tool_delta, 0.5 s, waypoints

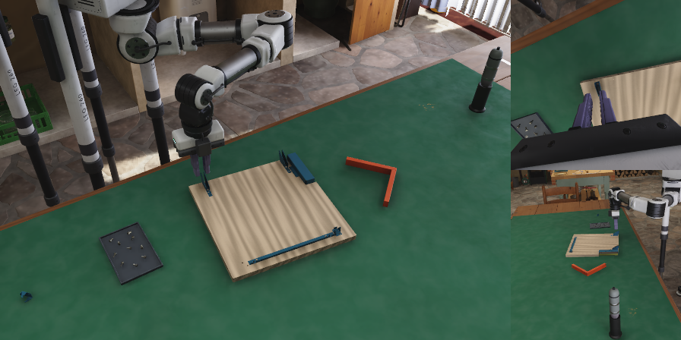R -131 823 913, 0 100 0, 91 0 41, 15. Base. Camera 896, 0 67 74, 100 0 0

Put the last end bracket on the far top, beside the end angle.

R439325499500500458521
